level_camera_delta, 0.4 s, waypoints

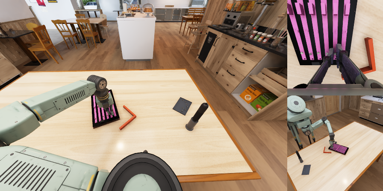R -223 534 374, 2 100 0, 92 -1 40, 6. Base. Head -2 45. Camera 571, 0 71 71, 100 0 0

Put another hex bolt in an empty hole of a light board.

R500500500500500500503
